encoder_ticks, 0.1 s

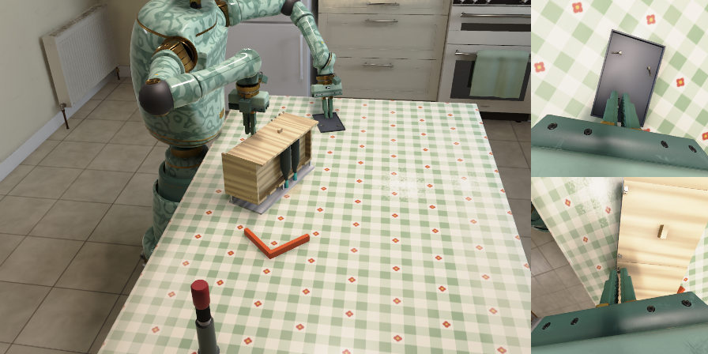R joints 126 82 -108 139 -119 112 -65, 341 -322 963, 0 0 -100, 100 -9 0, 6. L joints 104 41 -127 96 108 -42 172, 529 183 778, 13 -32 -94, -93 -37 0, 7. Torso joints 260. Base. Camera 699 -1741 1723, -18 82 -54, 98 19 -4
3478,2977,816,3626,691,3318,1313,6,3236,2509,608,3138,3276,1567,4005,7,260,0,0,2048

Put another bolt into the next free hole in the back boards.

3474,2977,814,3626,689,3314,1315,3,3235,2508,609,3137,3275,1568,4004,9,260,0,0,2048
